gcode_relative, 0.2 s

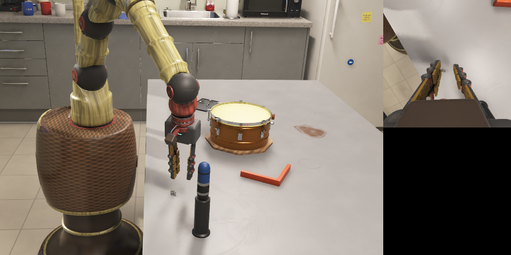R 352 -492 77, 3 18 -98, 91 -42 -5, 32. Base. Camera 264 -1623 694, 9 92 -39, 100 -8 3

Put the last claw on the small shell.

G91 G1 X-16.2 Y-14.8 Z-14.1 A-0.1 B-2.3 C10.2 S32.3
